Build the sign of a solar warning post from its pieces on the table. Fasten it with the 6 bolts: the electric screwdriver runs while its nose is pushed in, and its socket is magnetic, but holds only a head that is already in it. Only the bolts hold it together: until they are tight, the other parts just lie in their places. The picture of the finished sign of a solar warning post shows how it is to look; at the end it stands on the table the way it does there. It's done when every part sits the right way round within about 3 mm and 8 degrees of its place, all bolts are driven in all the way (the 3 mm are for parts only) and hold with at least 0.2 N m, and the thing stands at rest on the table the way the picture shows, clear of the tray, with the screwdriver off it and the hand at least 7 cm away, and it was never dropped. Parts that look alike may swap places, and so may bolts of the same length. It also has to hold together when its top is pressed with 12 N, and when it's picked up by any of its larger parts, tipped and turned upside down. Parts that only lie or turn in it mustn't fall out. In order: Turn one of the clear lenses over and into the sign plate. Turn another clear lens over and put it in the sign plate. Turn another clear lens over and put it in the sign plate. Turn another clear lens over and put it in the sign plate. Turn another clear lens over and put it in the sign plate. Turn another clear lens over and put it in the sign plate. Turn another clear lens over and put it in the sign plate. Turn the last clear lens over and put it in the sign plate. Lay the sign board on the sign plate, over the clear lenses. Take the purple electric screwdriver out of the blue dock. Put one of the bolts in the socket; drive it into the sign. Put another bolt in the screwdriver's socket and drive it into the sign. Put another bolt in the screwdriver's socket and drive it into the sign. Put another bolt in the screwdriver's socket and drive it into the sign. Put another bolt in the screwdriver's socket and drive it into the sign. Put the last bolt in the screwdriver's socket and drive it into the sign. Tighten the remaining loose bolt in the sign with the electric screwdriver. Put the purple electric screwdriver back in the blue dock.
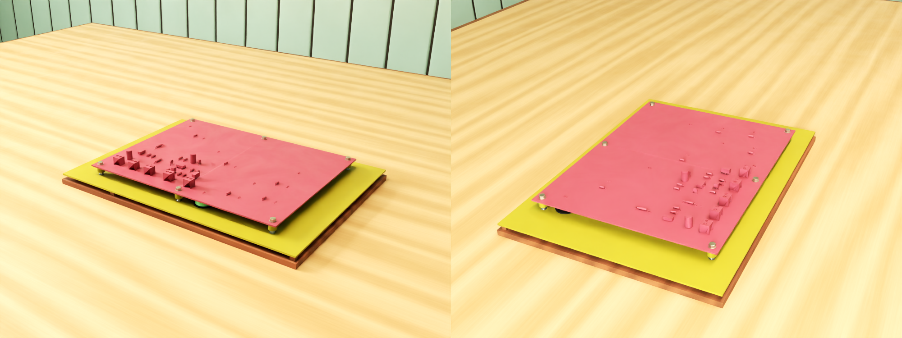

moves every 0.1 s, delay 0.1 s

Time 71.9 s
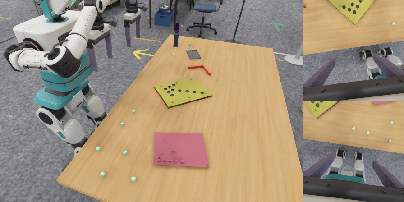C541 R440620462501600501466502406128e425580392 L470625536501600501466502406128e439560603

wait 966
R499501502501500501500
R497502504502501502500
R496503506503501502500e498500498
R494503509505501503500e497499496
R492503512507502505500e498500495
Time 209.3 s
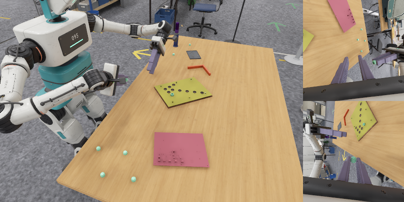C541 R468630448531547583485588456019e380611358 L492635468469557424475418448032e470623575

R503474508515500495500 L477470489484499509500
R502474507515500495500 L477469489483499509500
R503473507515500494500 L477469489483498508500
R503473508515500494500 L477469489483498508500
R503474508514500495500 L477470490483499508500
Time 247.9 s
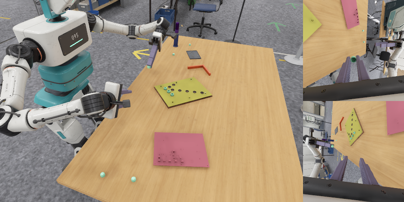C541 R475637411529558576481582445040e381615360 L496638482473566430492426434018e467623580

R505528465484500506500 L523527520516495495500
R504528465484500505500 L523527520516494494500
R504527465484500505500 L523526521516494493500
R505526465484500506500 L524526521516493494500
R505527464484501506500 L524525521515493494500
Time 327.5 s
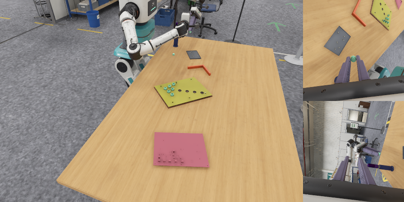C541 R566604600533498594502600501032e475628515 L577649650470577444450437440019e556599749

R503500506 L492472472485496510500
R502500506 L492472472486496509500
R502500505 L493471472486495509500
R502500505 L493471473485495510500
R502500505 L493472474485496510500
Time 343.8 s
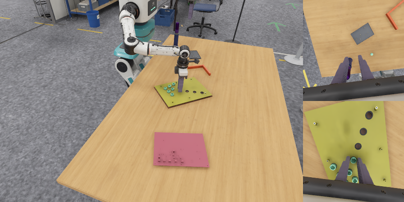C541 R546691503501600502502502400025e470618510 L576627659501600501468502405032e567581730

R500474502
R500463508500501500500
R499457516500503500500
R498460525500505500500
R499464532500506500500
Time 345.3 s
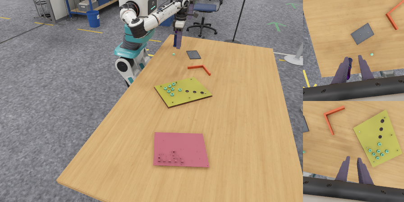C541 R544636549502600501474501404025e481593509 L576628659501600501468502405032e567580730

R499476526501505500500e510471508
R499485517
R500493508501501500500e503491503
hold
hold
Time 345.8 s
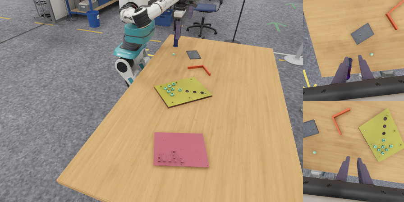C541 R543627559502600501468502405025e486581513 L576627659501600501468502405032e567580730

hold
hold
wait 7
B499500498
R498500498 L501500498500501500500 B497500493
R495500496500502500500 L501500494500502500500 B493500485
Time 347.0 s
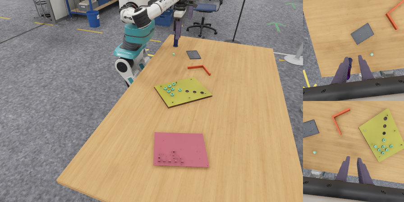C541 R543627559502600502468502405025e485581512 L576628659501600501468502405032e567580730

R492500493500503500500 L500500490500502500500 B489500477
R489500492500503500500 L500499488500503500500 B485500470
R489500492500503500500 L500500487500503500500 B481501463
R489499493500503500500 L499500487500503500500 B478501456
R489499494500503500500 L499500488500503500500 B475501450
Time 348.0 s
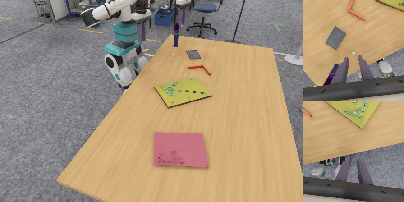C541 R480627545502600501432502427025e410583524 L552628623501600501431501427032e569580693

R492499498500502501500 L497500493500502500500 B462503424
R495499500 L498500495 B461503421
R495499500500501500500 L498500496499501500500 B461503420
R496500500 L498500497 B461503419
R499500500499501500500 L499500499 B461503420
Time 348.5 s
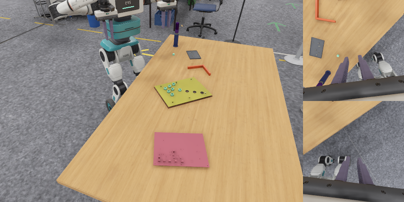C541 R427627556502600501411502454025e355584558 L520628605501600500411501454032e559579666

B461503421
R501500500500500500500 B461502422
R502500500 L502500501 B463502424
R503500499500499500500 L503500502 B465503428
R506500498 L506500503500499500500 B467503432
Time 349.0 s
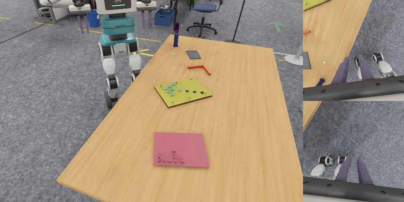C541 R379627585503600499401502486025e309584617 L483627601501600500401501486032e538579645

R508499498500498501500 L507500504500498500500 B469502436
R507500497 L506500503500498500500 B471501441
R507501496500498500500 L507500503500498500500 B474501447
R508500495500497500500 L509500504500498500500 B477501453
R510499494500497500500 L510500504500498500500 B480501459
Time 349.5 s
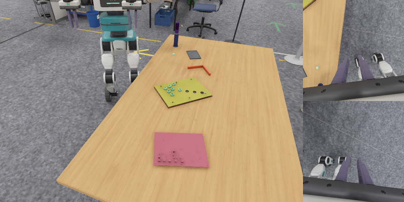C541 R358627610502600499400502505025e297583649 L463627606501600499400501504032e528580639

R510500494501498500500 L511501504500497500500e509498508 B483500466
R510501493501497500500 L511501504500497500500 B487500473
R511501493500497500500 L512500504500497500500 B491500481
R512500492500497500500e507494491 L513500504500497500500 B494500489
R512500491500497500500 L513500504501496500500 B498500496
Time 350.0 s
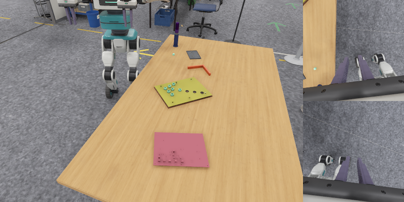C541 R352627623502600499401502511025e294582668 L457627612501600499401502511032e525580639

R511500492500497500500 L511500504501497500500 B505500499
R507500494500497500500 L508501502500498500500 B513500500
R504500496 L505501500 B521500500
R502501498 L502500500 B528500500
B535500500
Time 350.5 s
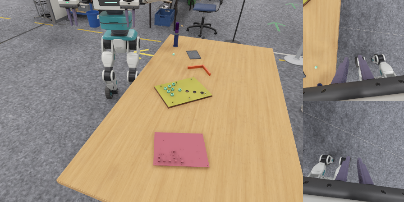C541 R356627616502600499400502507025e297581659 L461627609501600499400501507032e528581636

B542500500
B549500500
B554500500
B559500500
B562500500
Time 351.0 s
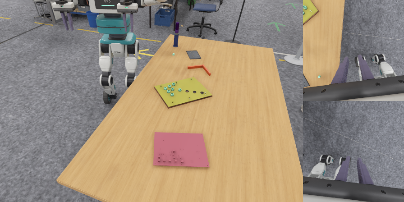C541 R354627591502600499400502507025e295581634 L459627584501600499400501507032e526580612

B565500500
B567500500
B569500500
B569500500
B568500500
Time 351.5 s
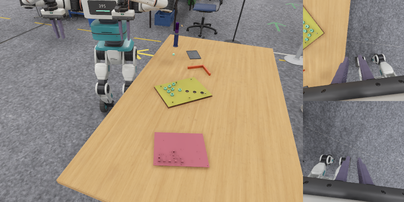C541 R351627554502600499400502507025e292581598 L456627547501600499400501507032e523580575

B565500500
B563500500
B559500500
B555500500
B549500501
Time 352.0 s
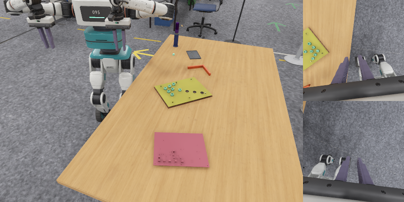C541 R348627514502600499400502507025e289581555 L453628508501600500400501507032e519580532

B543500501
B537500500
B530500499
B522500500
R500499501 B514500500
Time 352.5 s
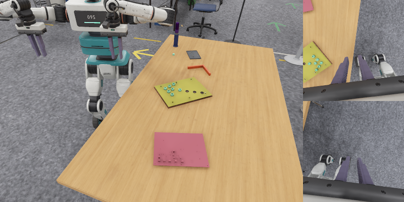C541 R346627493502600500400502507025e287581536 L452628487501600500400501507032e518580513

B507500500
R501499500 L501500501500499500500 B502500503
R503500499500499500500 L504500502 B502500509
R507500496500498500500 L507500503500498500500 B504500517
R510500493500497500500 L510500503500497500500 B507500525
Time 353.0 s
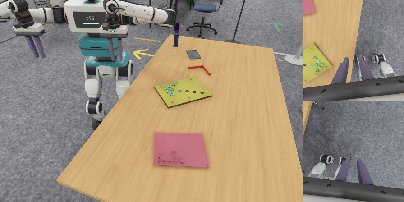C541 R348627489502600499400502505025e288581532 L453627485502600500400502505032e519581513

R511500493500497500500 L512500505500497500500 B509501532
R511500494500497500500 L511500506500497500500 B511501539
R511500494500497500500 L510500506500497500500 B512500546
R510500494499497500500 L509500506500497500500 B514500552
R510500496499497500500 L509500506500497500500 B515501557
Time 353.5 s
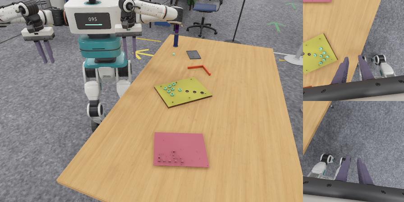C541 R371627472502600500401502483025e306580500 L474627491502600499401502483032e535582533

R511500497500497500500 L509500506500497500500 B517501563
R510500498500498500500 L508500507 B518501568
R508500498500498500500 L506500506501498500500 B519501571
R507500499500498500500 L504500506501498500500 B519502574
R507500500500498500500 L504500505500498500500 B520502577
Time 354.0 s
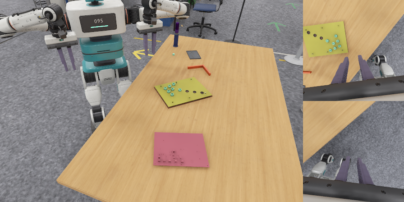C541 R407627456502600501411502454025e338579464 L501627505502600500411502454032e547583563

R506500500 L504500505 B521501579
R504500500499499500500 L502500503500499500500 B521501580
R502500500 L500500502 B521502580
R502500501 B521502580
B521501579
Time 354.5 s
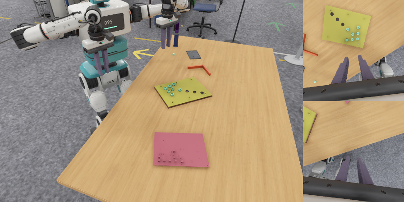C541 R446627450502600501429502430025e373579440 L521627525501600501429501430032e549583590

R499500500 L500500499 B521501578
R497500499 L499500498 B520501575
R497500499 L500500497 B519502571
R496499498500501500500 L500500496500501500500 B517502567
R495499497500502500500 L500500495500502500500 B516501563
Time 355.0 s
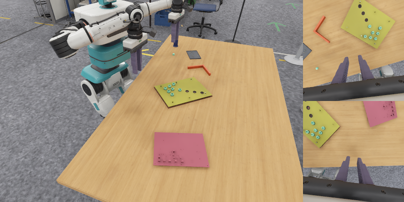C541 R489627456501600501455502411025e426579423 L536627551501600501455501411032e542583624

R494500496500502499500 L500500493500502500500 B515500559
R493500495500502499500 L500500491500502500500 B514500553
R493500494500503500500 L500500491500502500500 B513501546
R492500494500503500500 L501500491500503500500 B511501540
R491500493500503500500 L502500490500503500500 B508500533
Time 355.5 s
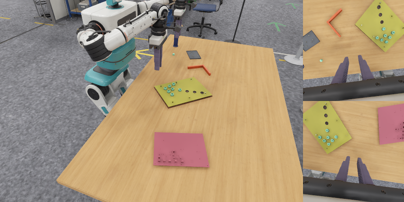C541 R511627465502600501470502405025e454580420 L542627566501600501470501405032e534582637

R490500492500503500500 L501500489500503500500 B506500525
R490500491500503500500 L501500488500503500500 B505500518
R491500491500503500500e488499495 L502500487500503500500 B503500511
R491500491500503500500 L502500488500503500500e504495489
R491500492500503500500 L501499489500503500500
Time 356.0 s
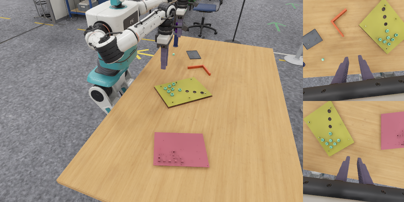C541 R515627465502600501471502404025e458581417 L545628566500600501472501404032e534581637

R493499494 L501499491500502499500
R496500497500501501500 L501500495
L500501498500501500500
L500500499
R500500500
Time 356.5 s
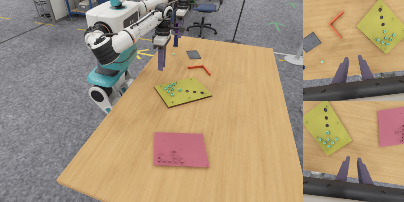C541 R512627463501600501469502405025e456581416 L545628563501600501469502405032e535580634

hold
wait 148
R500500500501500500507 L500501501500500500508
R502499504504500499500 L500505507
R504497508508500497500 L500511514
R506496512513500495500 L500517522
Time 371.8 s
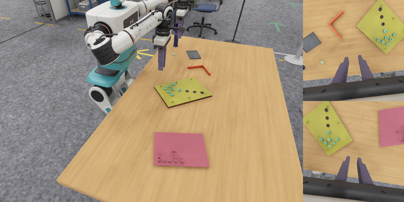C541 R513627463502600504469504405025e455582416 L545628564501600501469502405032e534581635

R508495514516500495500 L500521528
R509494515517500494500 L500523531
R509493517517500494500 L500525532
R508492517518500494500 L500525533
R509492516518500494500 L500525533
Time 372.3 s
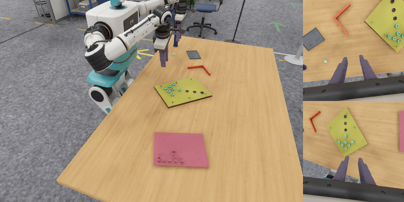C541 R517623471512594533471535411032e449587413 L545640580501600501469501405040e526589650

R509492515518500494500 L500525533
R508492515517500494500 L500525532
R508492515517500494500 L500525532
R508492515518500494500 L500524532
R509491514518500494500 L501524533
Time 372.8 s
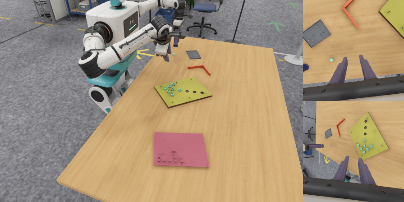C541 R522618481522573564478568430032e441595411 L545656600501600501469501405040e509596666

R508491514517500494500e489508498 L501525533
R507490514517500494500 L500525533
R507490514518500494500 L500524532
R508490513518500494500 L500524532
R508490513518500494500 L501524533
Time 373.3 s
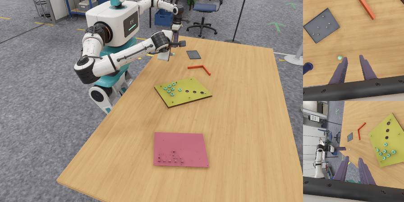C541 R527612489529544585487590458032e436601410 L545670618501600501469501405040e494597674

R508490513518501494500 L501525533
R508490512517500495500 L501525530
R507490512517500494500e504521503 L500525522
R507491511517500494500 L500524514
R505492509513500496500e504522505 L500521507
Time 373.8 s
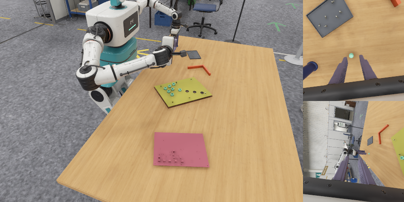C541 R531606495533511594498599490032e437611411 L546684633501600501469501405040e487597676

R503494506509500497500 L500516502
R502498503505500498500 L500509500500500500500
R501499500
L500500500
hold
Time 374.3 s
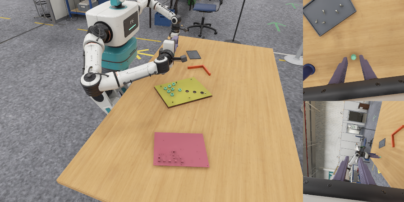C541 R532604497533498594502600502032e438615412 L546690635501600501469501405040e489596676

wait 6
L500500500500500500490
L500505500
L499511500
L499512500
L500508500
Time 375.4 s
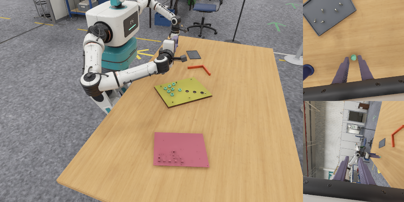C541 R532604497533498594502600501032e438615412 L545693635501600501469501405030e490597675

L500504500
L500502500
hold
L500501500
L500501500500500500484
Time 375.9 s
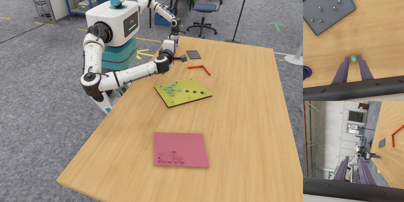C541 R532604497533498594502600501032e438615412 L545695635501600501469501405030e490597675

hold
hold
hold
hold
hold
